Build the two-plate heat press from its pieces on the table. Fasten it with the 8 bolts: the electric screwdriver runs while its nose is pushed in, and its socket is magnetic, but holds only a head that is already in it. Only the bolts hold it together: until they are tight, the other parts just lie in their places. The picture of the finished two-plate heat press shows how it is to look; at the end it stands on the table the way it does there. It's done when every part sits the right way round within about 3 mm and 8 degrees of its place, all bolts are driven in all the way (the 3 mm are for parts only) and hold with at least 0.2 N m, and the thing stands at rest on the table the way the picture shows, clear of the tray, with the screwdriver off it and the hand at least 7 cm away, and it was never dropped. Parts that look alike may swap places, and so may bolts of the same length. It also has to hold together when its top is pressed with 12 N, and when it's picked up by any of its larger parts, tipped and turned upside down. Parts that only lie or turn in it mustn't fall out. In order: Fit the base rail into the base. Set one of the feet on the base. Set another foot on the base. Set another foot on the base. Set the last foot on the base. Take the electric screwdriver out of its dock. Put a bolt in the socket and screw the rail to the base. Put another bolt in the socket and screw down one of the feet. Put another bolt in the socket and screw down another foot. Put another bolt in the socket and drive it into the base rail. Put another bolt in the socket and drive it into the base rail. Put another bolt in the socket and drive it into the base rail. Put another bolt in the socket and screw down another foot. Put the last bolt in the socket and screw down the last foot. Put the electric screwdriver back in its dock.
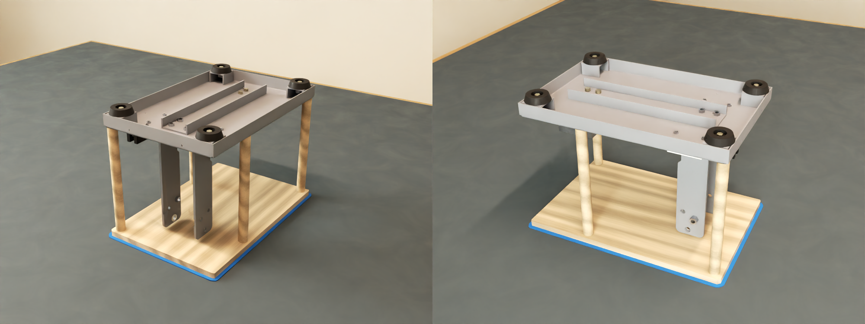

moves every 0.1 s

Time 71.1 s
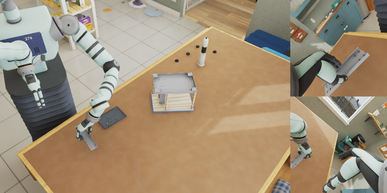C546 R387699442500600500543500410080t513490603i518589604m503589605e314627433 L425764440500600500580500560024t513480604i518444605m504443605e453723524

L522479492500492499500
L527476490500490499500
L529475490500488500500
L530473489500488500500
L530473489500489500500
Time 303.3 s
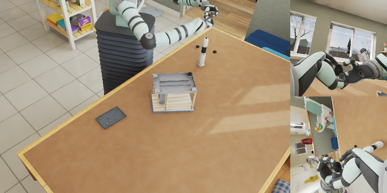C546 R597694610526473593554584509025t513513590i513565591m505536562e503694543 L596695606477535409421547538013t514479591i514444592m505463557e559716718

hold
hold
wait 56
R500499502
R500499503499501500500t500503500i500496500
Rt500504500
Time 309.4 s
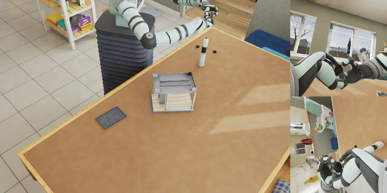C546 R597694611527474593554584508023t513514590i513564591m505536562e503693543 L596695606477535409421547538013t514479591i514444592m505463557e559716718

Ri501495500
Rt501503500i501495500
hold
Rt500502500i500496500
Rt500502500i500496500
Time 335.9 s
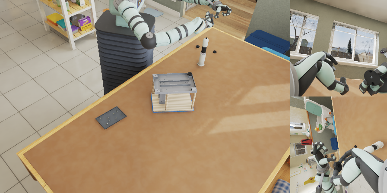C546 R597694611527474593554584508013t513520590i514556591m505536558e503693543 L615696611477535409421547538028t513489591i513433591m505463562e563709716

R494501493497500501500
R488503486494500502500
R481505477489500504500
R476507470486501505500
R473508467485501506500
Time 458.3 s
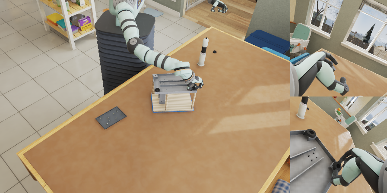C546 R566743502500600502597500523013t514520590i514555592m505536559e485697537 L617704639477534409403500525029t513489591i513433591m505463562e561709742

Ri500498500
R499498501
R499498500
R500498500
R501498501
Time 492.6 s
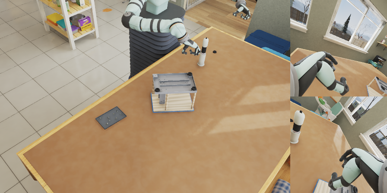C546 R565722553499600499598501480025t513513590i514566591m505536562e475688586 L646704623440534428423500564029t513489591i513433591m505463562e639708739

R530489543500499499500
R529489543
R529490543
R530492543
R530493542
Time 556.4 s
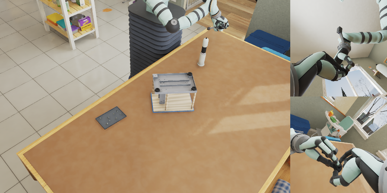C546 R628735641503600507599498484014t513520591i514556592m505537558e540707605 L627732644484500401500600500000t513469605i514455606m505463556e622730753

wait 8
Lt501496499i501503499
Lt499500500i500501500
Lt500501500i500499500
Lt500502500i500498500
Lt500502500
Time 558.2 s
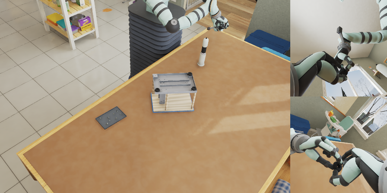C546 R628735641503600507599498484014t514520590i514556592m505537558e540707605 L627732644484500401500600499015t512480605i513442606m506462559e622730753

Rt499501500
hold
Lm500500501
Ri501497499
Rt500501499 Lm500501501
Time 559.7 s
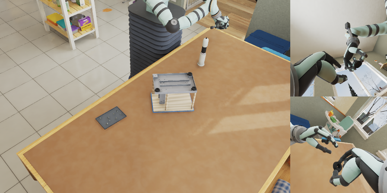C546 R628735641503600507599498484013t514520590i514556592m505537558e540707605 L641734651500500400500600500015t512480605i513441606m506464562e622730759

L524503486500484500500
L518503479500483500500
L512504473500483500500
L507504474501486500500
L503502481501490500500
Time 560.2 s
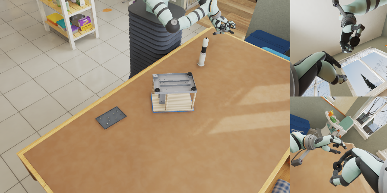C546 R628735641503600507599498484013t514520590i514556592m505537558e540707605 L650736639527500404500600500015t512480605i513441606m506464562e615736747

L501500490500494500500
L499499496500497500500
hold
hold
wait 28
Rt499501500
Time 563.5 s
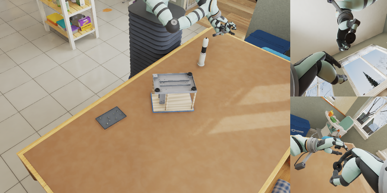C546 R628735641503600507599498484013t514520590i514556592m505537558e540707605 L650737638530500405500600500015t512480605i513441606m506464562e613737744

hold
hold
hold
Rt500501499
hold
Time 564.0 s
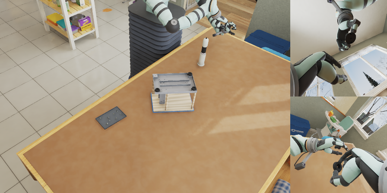C546 R628735641503600507599498484013t513520591i514556592m505537558e540707605 L650737638530500405500600500015t512480605i513441606m506464562e613737744

hold
hold
hold
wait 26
Rt501501500
hold
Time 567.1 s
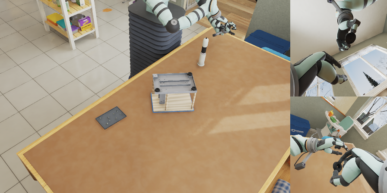C546 R628735641503600507599498484013t513520591i514556592m505537558e540707605 L650737638530500405500600500015t512480605i513441606m506464562e613737744

hold
Rt500501499
hold
hold
hold
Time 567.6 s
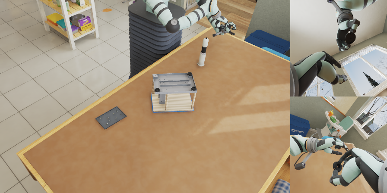C546 R628735641503600507599498484013t514520591i514556592m505537558e540707605 L650737638530500405500600500015t512480605i513441606m506464562e613737744

hold
hold
hold
hold
hold
hold
hold
hold
hold
hold
Rt499501499
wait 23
Ri501497498
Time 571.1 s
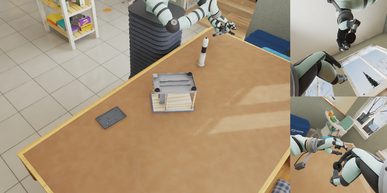C546 R628735641503600507599498484013t513520590i514556592m505537558e540707605 L650737638530500405500600500015t512480605i513441606m506464562e613737744

hold
hold
Ri500497499
hold
hold
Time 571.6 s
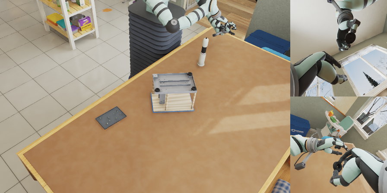C546 R628735641503600507599498484013t513520590i514556591m505537558e540707605 L650737638530500405500600500015t512480605i513441606m506464562e613737744

hold
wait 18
Rt500501500
hold
hold
hold
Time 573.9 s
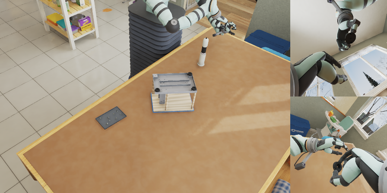C546 R628735641503600507599498484013t513520591i514556591m505537558e540707605 L650737638530500405500600500015t512480605i513441606m506464562e613737744

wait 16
Ri500498500
hold
hold
hold
Ri501497499
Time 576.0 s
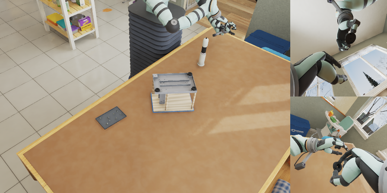C546 R628735641503600507599498484013t513520591i514556592m505537558e540707605 L650737638530500405500600500015t512480605i513441606m506464562e613737744

hold
hold
hold
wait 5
Rt501501499
hold
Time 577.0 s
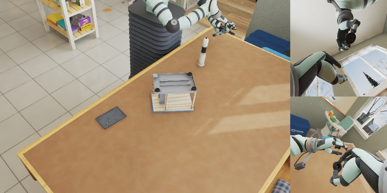C546 R628735641503600507599498484013t513520591i515556592m505537558e540707605 L650737638530500405500600500015t512480605i513441606m506464562e613737744

hold
Rt500501499
hold
hold
hold
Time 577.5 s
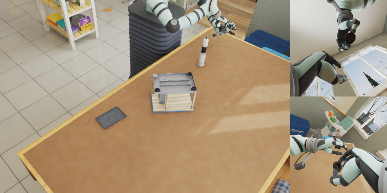C546 R628735641503600507599498484013t514520590i515556592m505537558e540707605 L650737638530500405500600500015t512480605i513441606m506464562e613737744

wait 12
R497496499500501500500
R494493496500502500500
R489487491500505500500
R483479485500509500500
R478474480500511501500
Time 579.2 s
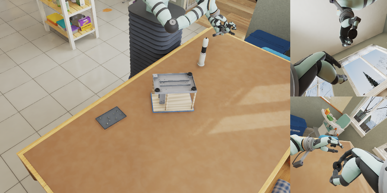C546 R624730637504600507597498476013t514520590i515556592m505537558e537705602 L650737638530500405500600500015t512480605i513441606m506464562e613737744

R475472478500512501500
R474474476499513501500
R473478474499514501500
R472485473500514502500
R470491471500513502500
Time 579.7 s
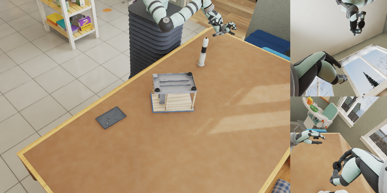C546 R610718623504600506588499453013t514520590i515556592m505537558e527698592 L650737638530500405500600500015t512480605i513441606m506464562e613737744

R468496470500513501500
R468498470500513501500
R468498470499513502500
R468498470499513502500 L500498501
R468499470500513501500 L500498501
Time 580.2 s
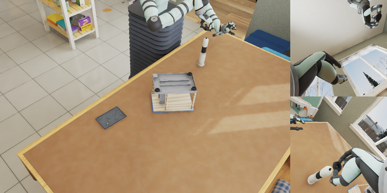C546 R593717607504600504574500433013t514520590i515556592m505537558e510693585 L650737638530500405500600500015t512480605i513441606m506464562e613737744

R468499470500513501500
R469499470500513501500
R469499470500513502500t499500500
R469500471499513502500
R469501471499513501500
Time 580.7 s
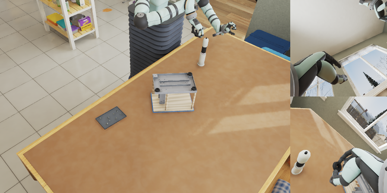C546 R576718589503600504556501417013t514520590i515555592m505537558e491687583 L650737637530500405500600500015t512480605i513441606m506464562e613737744

R469502471499513501500t500502499i500496498
R469503471500513501500e471493504
R469505471500513501500
R469506471499512501500
R470506472499512501500
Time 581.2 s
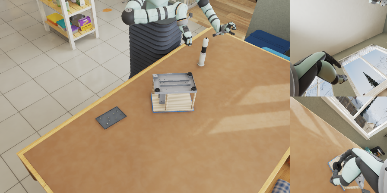C546 R559721573503600503534501406012t514521590i515555591m505537558e474681585 L650737637530500405500600500015t512480605i513441606m506464562e613737744

R471506472499513501500
R470506472499513501500
R469506472500513501500
R469507472500513501500
R470507472499513501500
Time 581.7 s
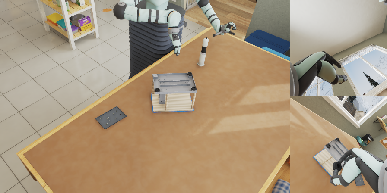C546 R542725556502600502510502401012t514521590i515555591m505537558e464675589 L650737637530500405500600500015t512480605i513441606m506464562e613737743

R470506472499513501500
R470506472499512501500
R469506472499512501500
R469506472499513501500
R470506473499513501500
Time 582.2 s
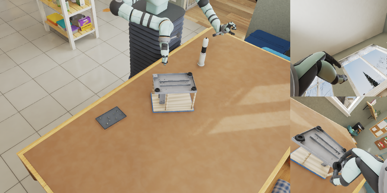C546 R525730540501600501486501401012t514521590i515555591m505537558e459671591 L650737637530500405500600500015t512480605i513441606m506464562e613737743

R471506474499512501500
R475505478499510501500
R483503485500507501500
R490500492500505501500
hold
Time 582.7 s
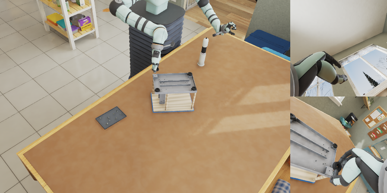C546 R514733529500600501470501405012t514521590i515555591m505537558e459672591 L650737637530500405500600500015t512480605i513441606m506464562e613737743

R500498501499500500500
hold
hold
hold
Ri501497499
hold
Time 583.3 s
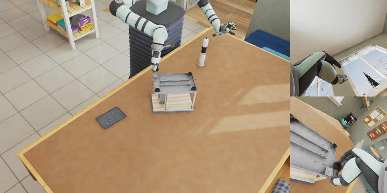C546 R514733528500600500470500405012t514521590i515555591m505537558e459672591 L650737637530500405500600500015t512480605i513441606m506464562e613737743

hold
Ri500497499
hold
hold
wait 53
Rt499501499
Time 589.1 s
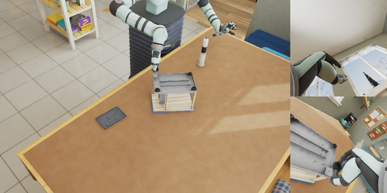C546 R514733528500600500470500405012t514521590i514555591m505537558e459672591 L650737637530500405500600500015t512480605i513441606m506464562e613737743

hold
hold
Rt500501500
hold
hold
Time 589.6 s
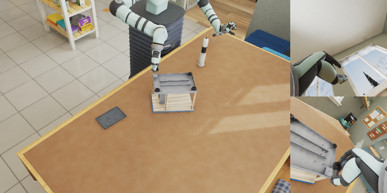C546 R514733528500600500470500405012t513520591i514555591m505537558e459672591 L650737637530500405500600500015t512480605i513441606m506464562e613737743

hold
hold
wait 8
R499500502
R499504502
R499507502499501499500
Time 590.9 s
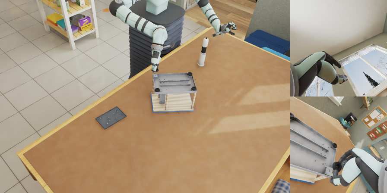C546 R514734529500600500470500405012t513520591i514555591m505537558e459673591 L650737637530500405500600500015t512480605i513441606m506464562e613737743

R499510502498501499500i500498500
R498512502m500500501
R498512502499500500500
R499510502498501499500
R500507502
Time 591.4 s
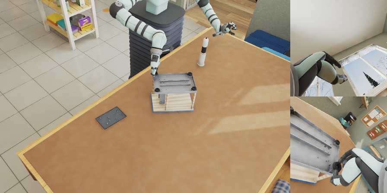C546 R513741529501600498468498405013t513521591i514555592m505536558e459676591 L650737637530500405500600500015t512480605i513441606m506464562e613737743

R499505502500500500500
R499503501
R500501501
R500500502
R500500502
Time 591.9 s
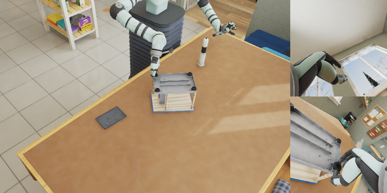C546 R513744529501600498468498405013t513521591i514555592m505537558e459678591 L650737637530500405500600500015t512480605i513441606m506464562e613737743

R500499501
hold
R501499501
Rt501501500i501498499
R501499503i500498499
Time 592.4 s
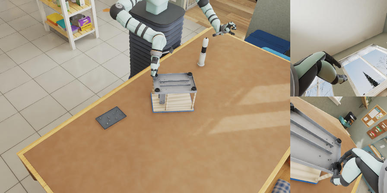C546 R513744529501600498468498405011t513521590i515554592m505537558e459678591 L650737637530500405500600500015t512480605i513441606m506464562e613737743

R501499504
R500499504
R498499504
R497499503
R497499501
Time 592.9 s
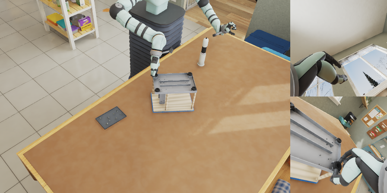C546 R513744529501600498468498405011t515522590i515555591m505537558e459678592 L650737637530500405500600500015t512480605i513441606m506464562e613737744

R497499500
R498499499
R500499498
R502499498
R503499499
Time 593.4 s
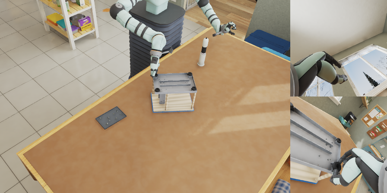C546 R513744529501600498468498405011t514522591i515553591m505537558e459678591 L650737638530500405500600500015t512480605i513441606m506464562e613737743

R503500500
R502500502
R501499504t502501500
R500499504
R499499504
